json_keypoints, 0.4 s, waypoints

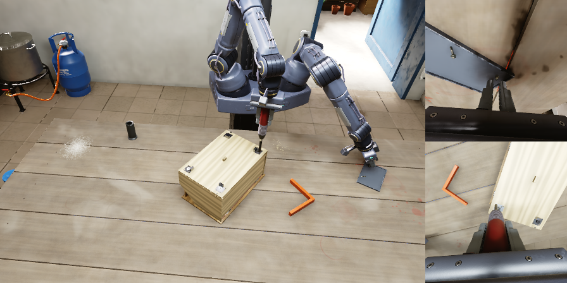R 460 -126 325, -1 1 -100, -42 -91 0, 31. L 479 412 25, 9 52 -85, -99 17 0, 9. Base. Camera 1309 -476 1033, -73 14 -67, 18 98 1
{"right": {"points": [461.0, -126.5, 445.4, 471.1, -102.5, 325.5, 449.6, -149.2, 325.3]}, "left": {"points": [468.1, 349.0, 127.2, 464.3, 414.2, 25.5, 493.3, 409.2, 25.5]}, "base": [0.0, 0.0, 0.000]}

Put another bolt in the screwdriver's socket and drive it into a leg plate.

{"right": {"points": [461.6, -126.2, 444.2, 469.8, -106.6, 324.3, 452.4, -144.4, 324.1]}, "left": {"points": [468.5, 348.9, 120.3, 463.3, 414.4, 18.6, 495.2, 408.9, 18.6]}}
